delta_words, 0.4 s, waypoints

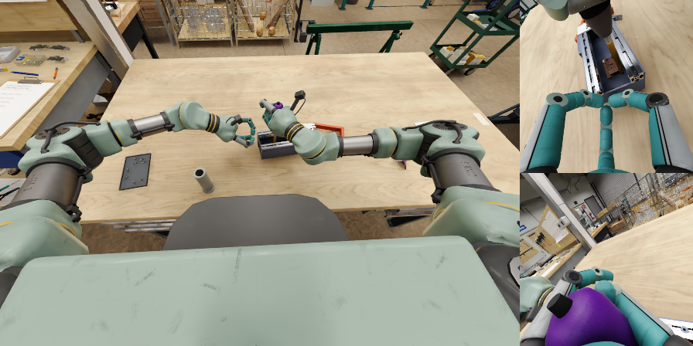R 6 393 483, -58 5 81, 38 90 22, 11, tips 0 3 136, -13 -8 57, 19 -13 85. L -26 510 443, 80 58 16, 25 -7 -97, 8, tips 0 12 133, 10 -6 133, -10 -6 132. Base. Camera 579, 0 87 49, 100 0 0

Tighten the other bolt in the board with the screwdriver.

R up 6 near 1 tipaway 0 close 11t500502499i527521463m460513437 L near 1 tipaway 0 close 1t500499500i500501500m500500500 B500500500
